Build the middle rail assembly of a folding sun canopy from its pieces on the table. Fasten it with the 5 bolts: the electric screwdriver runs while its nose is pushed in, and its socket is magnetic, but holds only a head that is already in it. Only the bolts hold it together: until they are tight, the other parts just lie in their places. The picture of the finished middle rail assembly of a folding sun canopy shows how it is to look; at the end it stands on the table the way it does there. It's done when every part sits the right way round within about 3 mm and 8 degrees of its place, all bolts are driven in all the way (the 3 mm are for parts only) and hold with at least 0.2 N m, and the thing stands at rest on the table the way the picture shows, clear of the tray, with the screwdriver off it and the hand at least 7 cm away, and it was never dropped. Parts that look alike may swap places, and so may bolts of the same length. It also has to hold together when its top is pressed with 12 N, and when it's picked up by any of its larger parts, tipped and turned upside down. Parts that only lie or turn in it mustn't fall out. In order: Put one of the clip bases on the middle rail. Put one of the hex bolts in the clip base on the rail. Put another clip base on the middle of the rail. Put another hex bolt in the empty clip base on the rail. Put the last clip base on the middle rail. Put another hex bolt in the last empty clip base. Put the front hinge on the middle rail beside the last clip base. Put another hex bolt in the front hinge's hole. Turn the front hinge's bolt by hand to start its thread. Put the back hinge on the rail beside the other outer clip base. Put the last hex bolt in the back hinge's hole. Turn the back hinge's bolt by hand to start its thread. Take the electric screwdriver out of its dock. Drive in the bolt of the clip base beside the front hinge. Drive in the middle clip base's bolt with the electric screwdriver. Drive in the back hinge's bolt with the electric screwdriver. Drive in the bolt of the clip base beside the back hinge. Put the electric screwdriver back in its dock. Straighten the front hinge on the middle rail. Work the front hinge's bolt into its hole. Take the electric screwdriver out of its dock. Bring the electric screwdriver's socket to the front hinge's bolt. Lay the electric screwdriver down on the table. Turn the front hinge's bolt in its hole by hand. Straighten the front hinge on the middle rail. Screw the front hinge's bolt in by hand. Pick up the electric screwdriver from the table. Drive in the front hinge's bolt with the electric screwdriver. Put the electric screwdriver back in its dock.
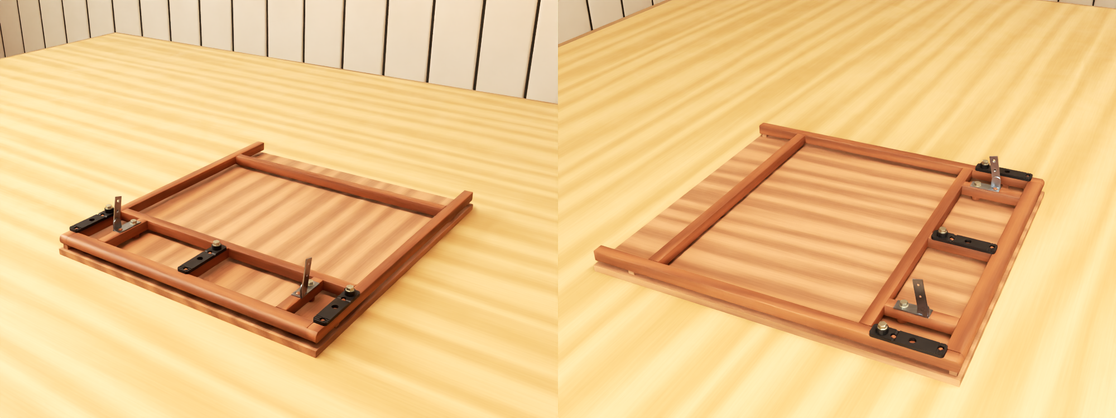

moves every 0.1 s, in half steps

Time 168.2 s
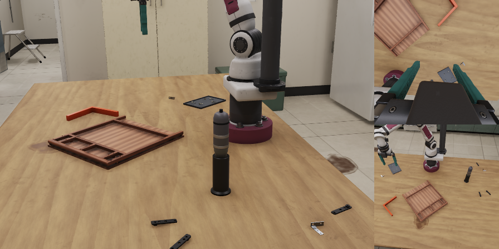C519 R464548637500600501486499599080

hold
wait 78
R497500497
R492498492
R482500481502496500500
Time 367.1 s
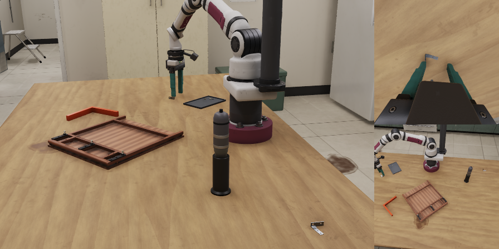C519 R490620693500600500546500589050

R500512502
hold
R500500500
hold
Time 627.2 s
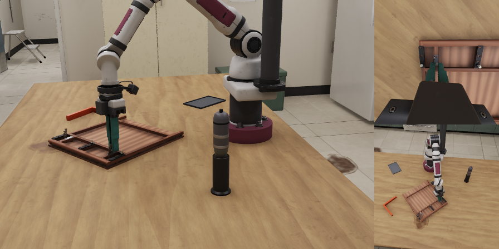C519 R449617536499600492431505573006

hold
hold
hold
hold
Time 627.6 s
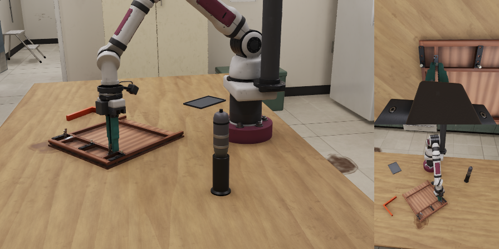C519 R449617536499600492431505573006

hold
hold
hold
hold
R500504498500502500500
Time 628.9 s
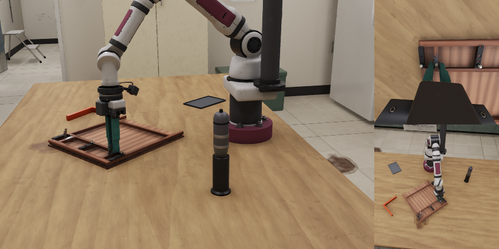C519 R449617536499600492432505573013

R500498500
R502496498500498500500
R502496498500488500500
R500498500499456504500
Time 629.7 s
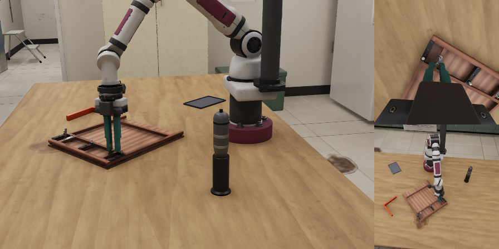C519 R449617536499600491402501522013

R496500501500412508500
R498500500500410508500
R498500500501422506500
R498500500501454504500
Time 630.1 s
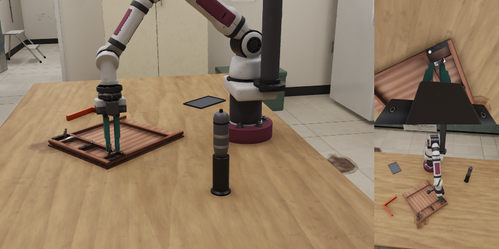C519 R448617536499600491408496462013

R500500500
hold
hold
R500500500500500500500
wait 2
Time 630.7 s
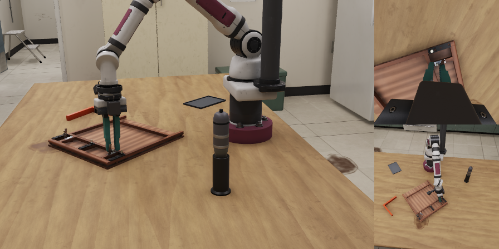C519 R448617536499600491411495455013

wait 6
R500500500500500500497
R500500500500500500508
hold
R500500500500500500497
R500500500500500500497
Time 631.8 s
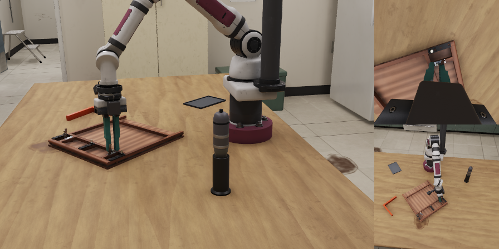C519 R448617536499600491411495455011

hold
R500500500500500500497
hold
R500502500
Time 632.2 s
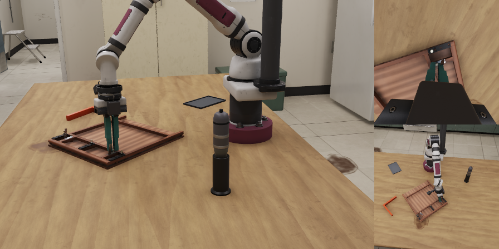C519 R448617536499600491411495455006

R500504500
R500504500500500500508
hold
hold
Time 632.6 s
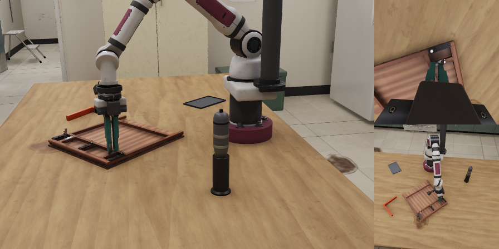C519 R448617536499600491411495455007

hold
R500504500
R500504500500522498500
R502504500499558494500
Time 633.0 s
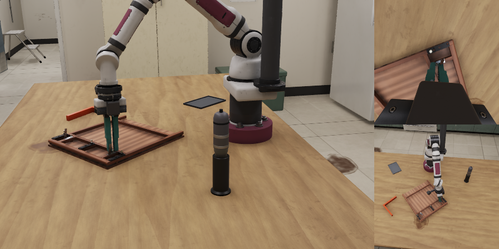C519 R448617536499600491407496465007

R502504500500582492500
R504504501500588492500
R504504499500590492500
R504504499500590492500
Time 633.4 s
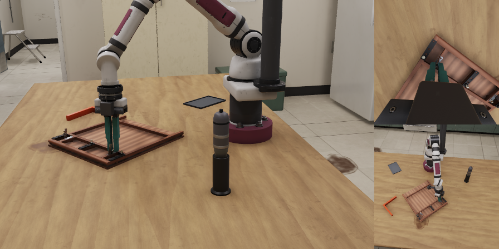C519 R448617536499600491404501527007

R502504498500590492500
R502504498500590492500
R502502498499568494500
R502502498499534496500
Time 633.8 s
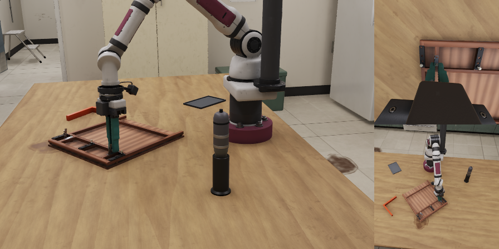C519 R449617535498600492431505572007

hold
hold
hold
hold
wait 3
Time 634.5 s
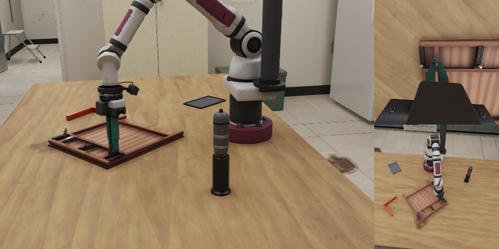C519 R449617535499600491432506573007

hold
hold
R500502500500500500509
hold
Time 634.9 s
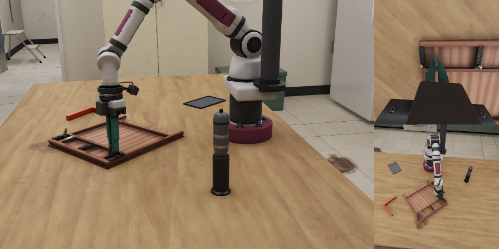C519 R449617535499600491432506573007

hold
hold
R500502500500500500515
R500502500500500500506
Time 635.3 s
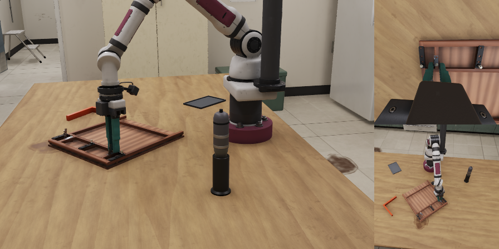C519 R449617535499600491432506573021

R500500500500500500497
R500500500500500500497
hold
R500498500
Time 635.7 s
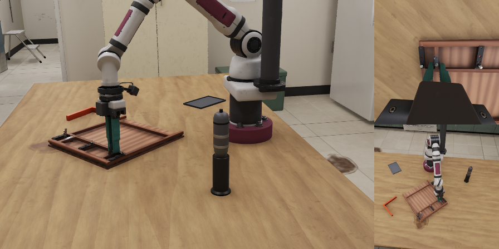C519 R449617535499600491432506573013

R500494500500494500500
R500496502502464502500
R500498502501432506500
R498500502500414508500
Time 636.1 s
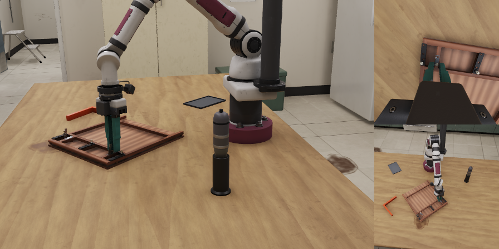C519 R449617536499600492416504554013

R498500502500410508500
R498500502500410508500
R496498499500412508500
R496498499500412508500
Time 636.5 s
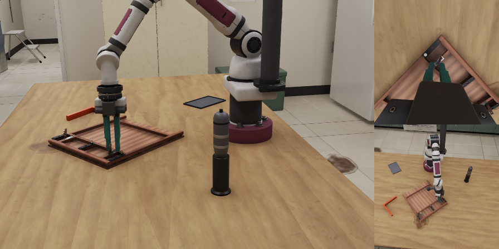C519 R448617536499600491400498493013

R498500500500418508500
R498502500501446506500
hold
R500500500
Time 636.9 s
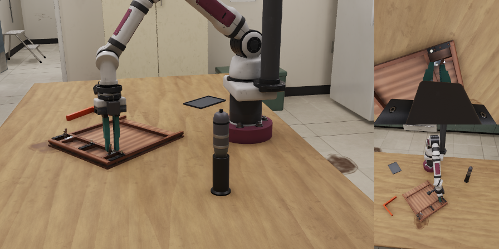C519 R447617536499600491411495455013

hold
hold
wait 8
R500500500500500500497
R500500500500500500496
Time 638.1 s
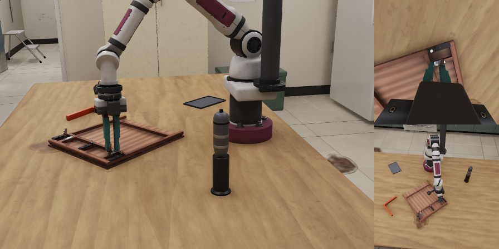C519 R448617536498600491411495455010

hold
R500500500500500500497
hold
hold
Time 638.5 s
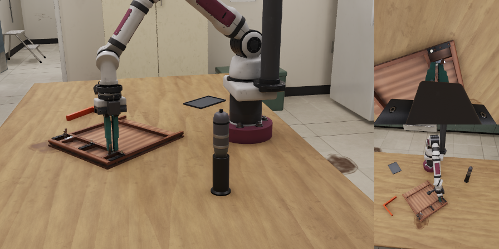C519 R448617536498600491411495455006

R500502500
hold
R500504500
hold
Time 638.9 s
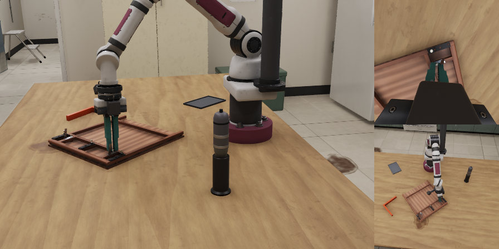C519 R448617536498600491411495455006

hold
hold
hold
hold
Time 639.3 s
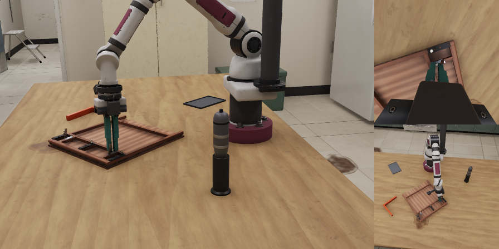C519 R448617536499600491411495455006

R500504500500512498500
R500504500501546496500
R502504500499576494500
R502504500500588492500
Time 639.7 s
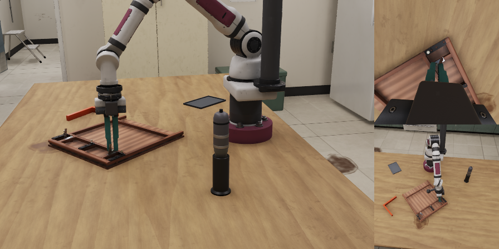C519 R448617536498600491402497482006

R504504499500590492500
R502504498500590492500
R502504498498590491500
R502504498498590491500
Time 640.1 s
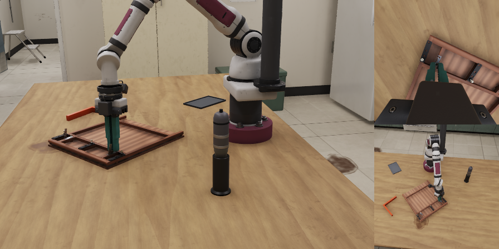C519 R448617536499600492411503545006

R502502498499576494500
R500502498499544496500
hold
hold
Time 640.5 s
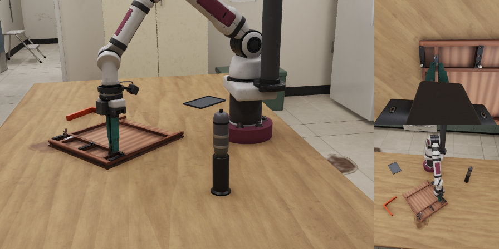C519 R449617536499600491432506573006

R500502500500500500500
hold
hold
hold
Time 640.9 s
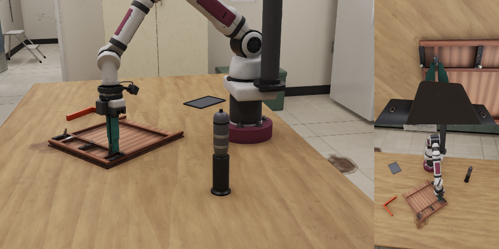C519 R449617536499600491432506573006

hold
hold
hold
hold
hold
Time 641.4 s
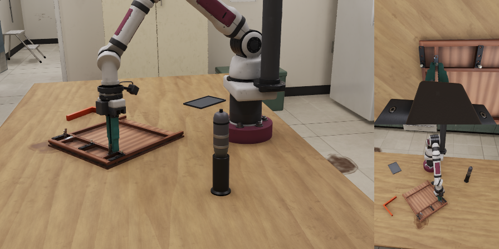C519 R449617536499600491432506573006

hold
hold
hold
hold
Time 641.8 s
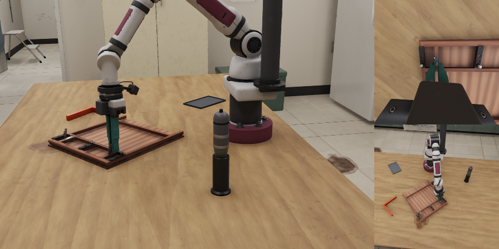C519 R449617536499600491432506573006

R500502500500500500507
hold
hold
hold
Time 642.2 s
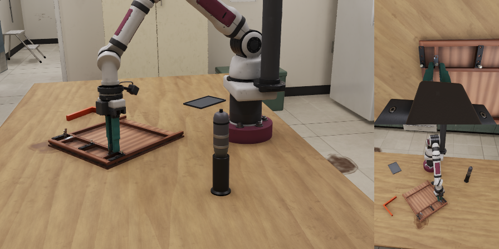C519 R449617536499600491432506573013

hold
hold
hold
hold
R500498500500492500500
